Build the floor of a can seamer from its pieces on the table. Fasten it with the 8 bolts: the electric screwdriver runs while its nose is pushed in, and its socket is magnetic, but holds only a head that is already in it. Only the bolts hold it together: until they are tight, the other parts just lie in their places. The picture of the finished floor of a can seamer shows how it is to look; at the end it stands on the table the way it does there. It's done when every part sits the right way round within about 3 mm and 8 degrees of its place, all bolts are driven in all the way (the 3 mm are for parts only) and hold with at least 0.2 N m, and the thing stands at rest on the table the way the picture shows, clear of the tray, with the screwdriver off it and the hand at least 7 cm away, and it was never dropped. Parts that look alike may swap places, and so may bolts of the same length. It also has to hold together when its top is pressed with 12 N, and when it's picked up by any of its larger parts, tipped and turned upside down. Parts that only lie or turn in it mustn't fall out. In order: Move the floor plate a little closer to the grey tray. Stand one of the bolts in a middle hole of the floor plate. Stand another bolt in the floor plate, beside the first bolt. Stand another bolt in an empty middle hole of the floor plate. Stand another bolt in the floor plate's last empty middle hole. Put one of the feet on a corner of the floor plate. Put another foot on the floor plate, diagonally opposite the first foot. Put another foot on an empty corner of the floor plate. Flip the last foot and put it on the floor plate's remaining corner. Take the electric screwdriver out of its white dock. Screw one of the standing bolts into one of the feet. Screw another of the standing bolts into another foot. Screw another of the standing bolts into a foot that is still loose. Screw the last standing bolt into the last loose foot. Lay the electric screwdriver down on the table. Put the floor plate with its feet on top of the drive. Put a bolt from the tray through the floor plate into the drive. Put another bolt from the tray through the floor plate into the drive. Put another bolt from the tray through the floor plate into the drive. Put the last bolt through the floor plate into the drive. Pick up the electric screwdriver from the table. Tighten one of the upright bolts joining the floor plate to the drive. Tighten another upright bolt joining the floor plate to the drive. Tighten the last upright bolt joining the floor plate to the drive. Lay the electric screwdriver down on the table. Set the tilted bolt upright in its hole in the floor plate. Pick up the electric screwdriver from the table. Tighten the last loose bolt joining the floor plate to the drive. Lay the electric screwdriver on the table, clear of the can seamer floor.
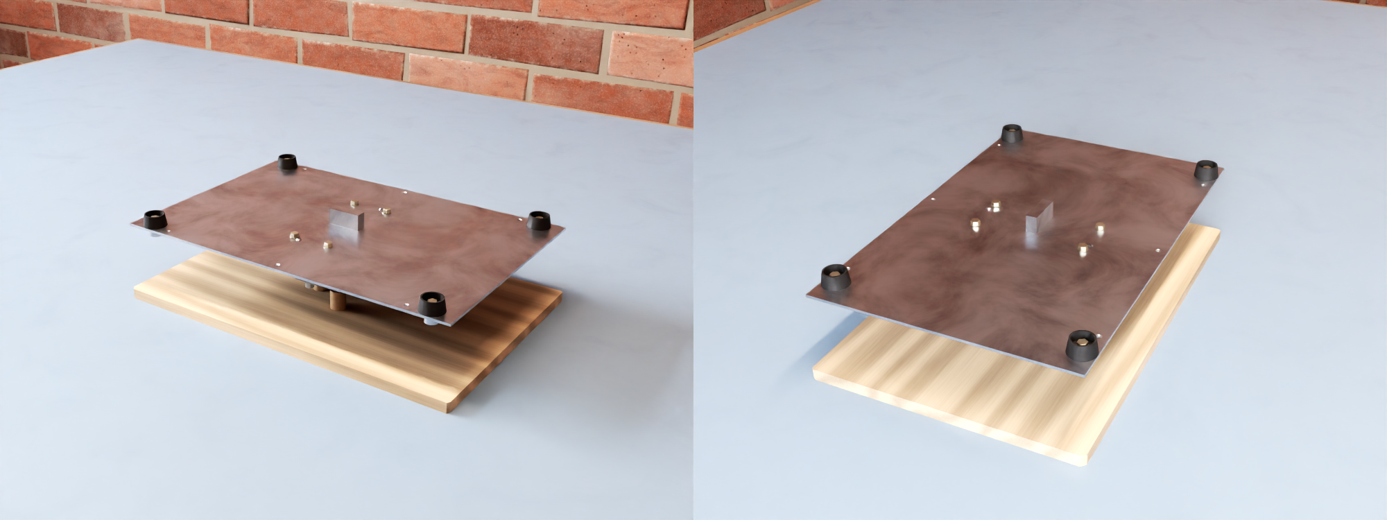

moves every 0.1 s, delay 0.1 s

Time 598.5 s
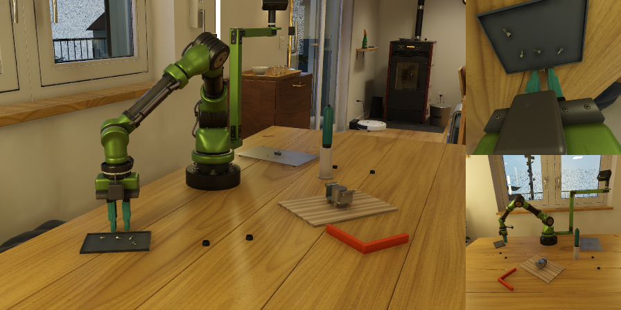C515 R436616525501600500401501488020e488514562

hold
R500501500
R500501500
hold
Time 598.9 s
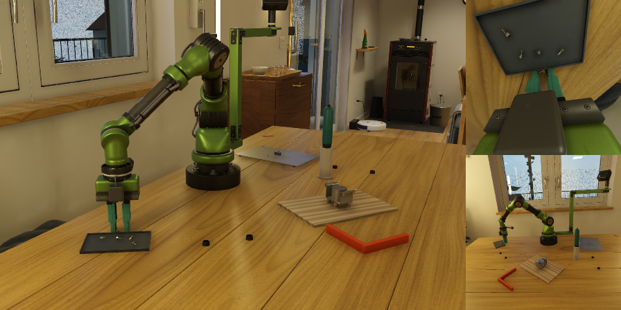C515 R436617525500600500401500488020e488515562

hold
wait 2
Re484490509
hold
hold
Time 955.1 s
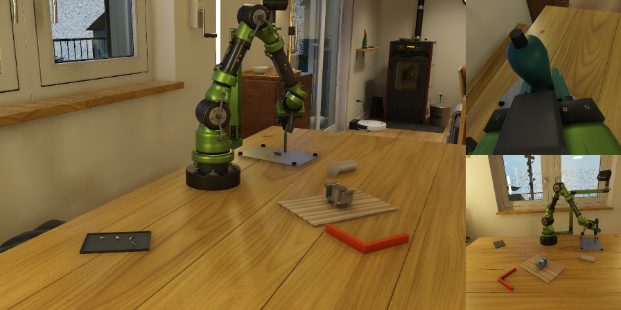C515 R549586712491553584599499511035e516493636

R500502500
R500503500
R500504500
R500504500
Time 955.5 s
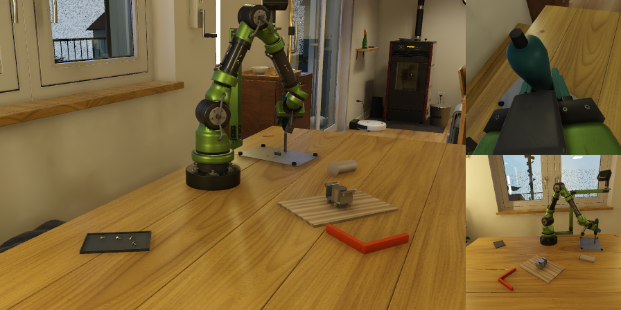C515 R549586712491554584599499511035e516493636

hold
R499501500
R499499500
R499499500
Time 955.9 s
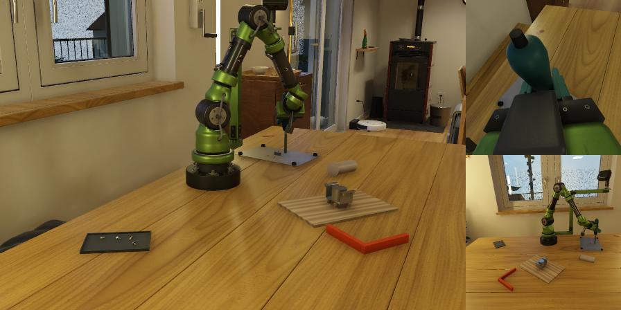C515 R549586712491554584599499511035e516493637

hold
hold
hold
hold
Re510502486
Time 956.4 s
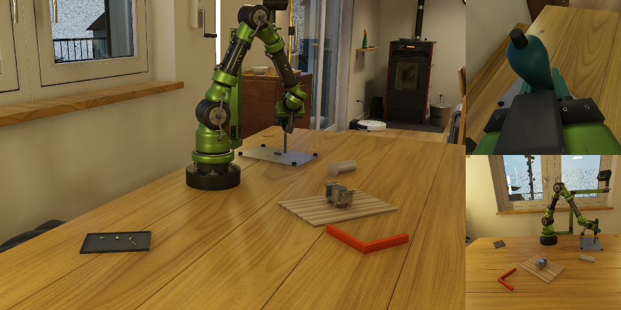C515 R548586712491554584599499511035e516493636

hold
R501499499501500501500
hold
hold
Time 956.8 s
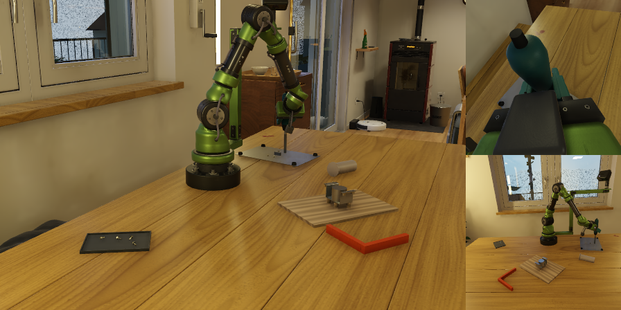C515 R549586712490553584599500512035e519494633

hold
hold
hold
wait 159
R500498500
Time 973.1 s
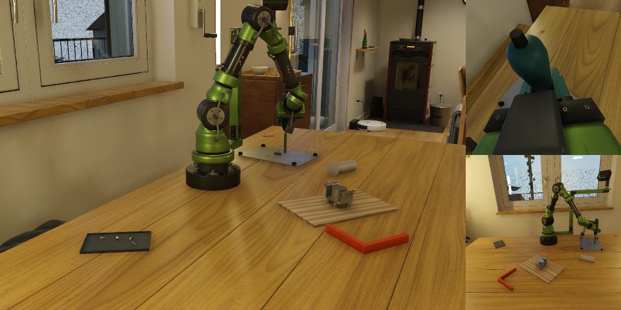C515 R549586712490553584599500512035e519494633

R500496500
R500494501
R501493501
R503490499
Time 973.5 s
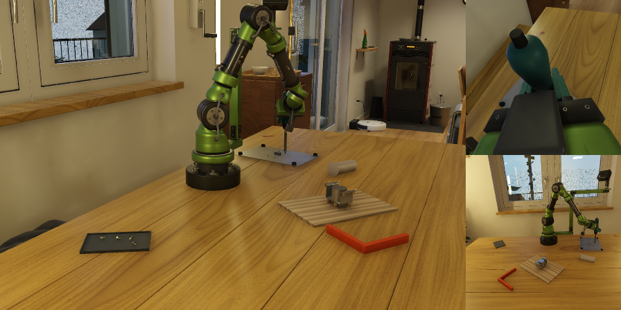C515 R549584712491553584599500511035e518493632

R508488498500501500500
R517488496500504500500
R525490494500507500500
R531494492500509500500
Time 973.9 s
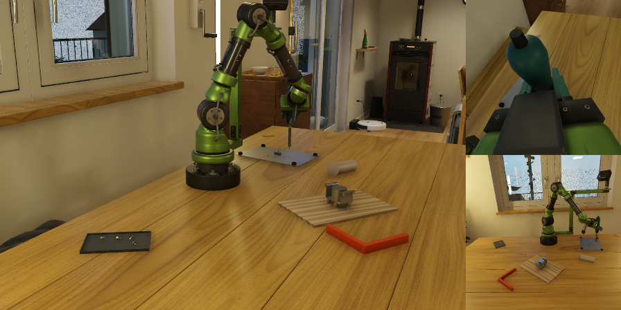C515 R554580711494553585600500508035e515492631

R535498491501510500500
R534500490501510501500
R531501490500509501500
R526502493500507500500
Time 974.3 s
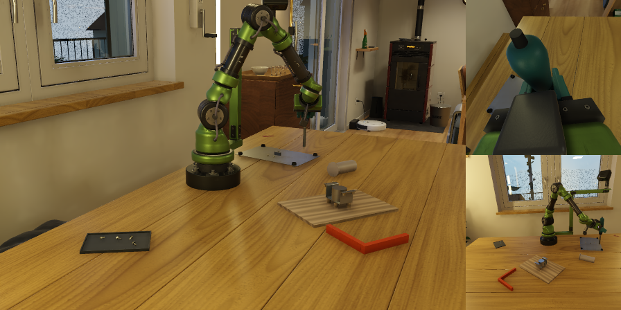C515 R569579707506552585600501493035e518493630

R521503495500506500500
R515503496500504500500
R510504497
R505503498
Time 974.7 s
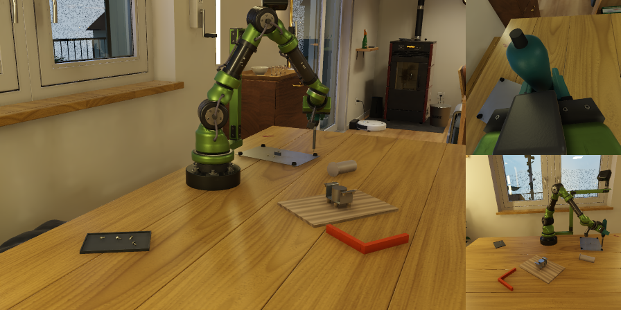C515 R577581705512553584599501486035e522495630

hold
hold
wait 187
R501500500
R501501499
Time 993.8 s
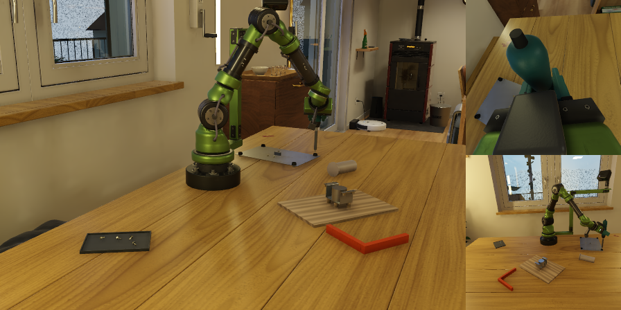C515 R578581705512553584599501486035e523496630

R500502499
R500503499
R500503500
R500502500
